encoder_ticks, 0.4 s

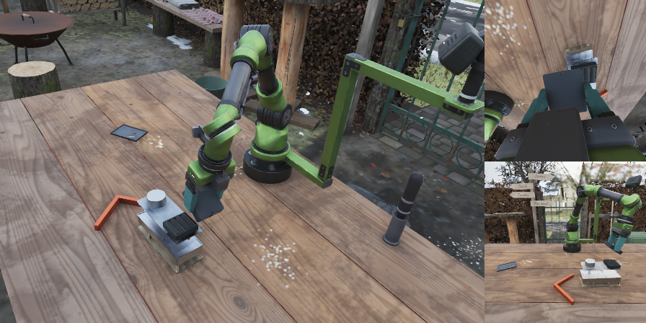R joints -18 28 21 85 -50 94 -77, 388 197 183, 1 -25 -97, 100 4 0, 69. Camera 760 763 756, -53 -63 -56, -79 60 7
1840,2363,2286,3015,1475,3120,1175,69

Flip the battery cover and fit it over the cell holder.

1998,2355,2329,3033,1670,2968,1071,59
